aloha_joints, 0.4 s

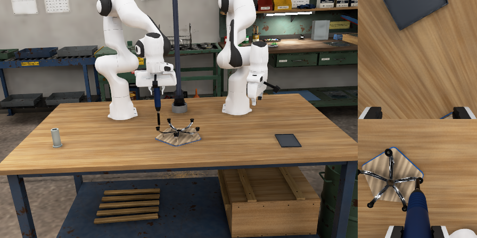R joints 13 -10 20 141 5 49 30, 442 -108 1020, -1 0 -100, 0 -100 0, 31. L joints -10 -14 6 157 2 37 54, 449 392 959, 0 0 -100, 87 -50 0, 80. Camera 2078 5 1493, -93 -1 -36, 1 100 -4
[-0.178, -0.247, 0.101, 2.736, 0.038, 0.649, 0.938, 1.00, 0.229, -0.181, 0.350, 2.463, 0.083, 0.854, 0.520, 0.39]

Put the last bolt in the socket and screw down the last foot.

[-0.178, -0.247, 0.101, 2.736, 0.038, 0.649, 0.939, 1.00, 0.232, -0.202, 0.348, 2.483, 0.092, 0.854, 0.514, 0.00]
